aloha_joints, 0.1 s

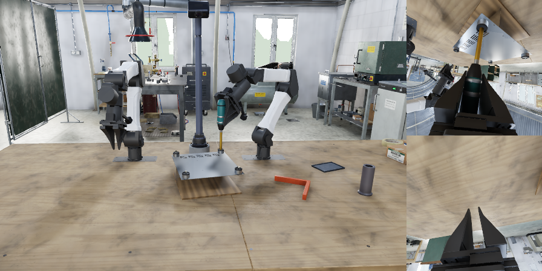R joints -5 -16 114 60 90 0, 306 -322 139, 37 -3 -93, 9 100 0, 18. L joints 54 -38 124 42 90 0, 216 86 206, 47 -64 -61, 81 59 0, 33. Camera 1451 -45 502, -96 4 -27, 4 100 0
[0.947, -0.659, 2.160, 0.731, 1.579, 0.002, 0.44, -0.093, -0.280, 1.997, 1.048, 1.567, -0.004, 0.24]

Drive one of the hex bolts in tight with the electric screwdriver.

[0.947, -0.659, 2.160, 0.731, 1.583, 0.011, 0.30, -0.093, -0.280, 1.997, 1.048, 1.567, -0.004, 0.24]
